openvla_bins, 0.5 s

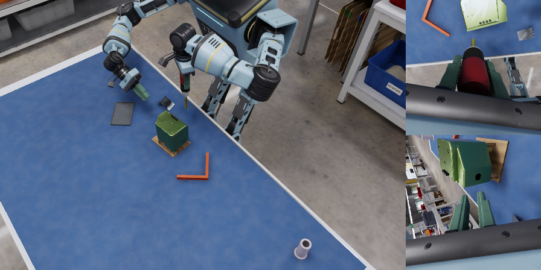R -257 -171 1630, 66 74 9, -55 40 73, 15. L -68 -202 1395, -1 63 78, -33 -74 59, 37. Base. Camera 1329, 1 -63 -78

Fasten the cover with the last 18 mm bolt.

126 133 139 189 163 145 34 128 128 128 128 128 128 64 128 128 128
